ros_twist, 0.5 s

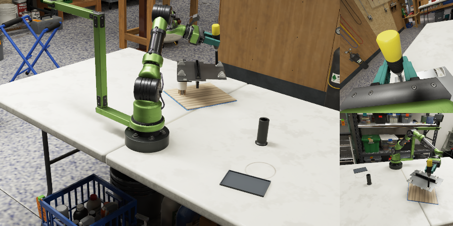R 576 108 1018, 67 -69 -28, -74 -65 -18, 35. Camera -1131 -1054 1618, 69 58 -43, 65 -76 3

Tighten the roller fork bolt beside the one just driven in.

twist: {linear: {x: 0.000, y: 0.010, z: 0.001}, angular: {x: 0.00, y: 0.00, z: 0.00}}
gripper: {position: 0.025}
